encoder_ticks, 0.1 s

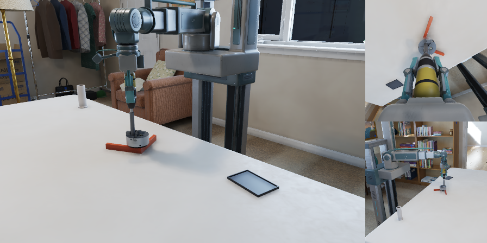R joints -21 90 57 57 0 -91 59, 581 205 188, -2 -1 -100, -61 -79 2, 34. Torso joints 688. Base. Camera 1104 983 405, -66 -68 -31, -72 69 0
1806,3068,57,57,2046,1014,2721,34,688,0,0,2048

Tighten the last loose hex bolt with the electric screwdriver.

1806,3071,57,57,2047,1018,2721,20,689,0,0,2048
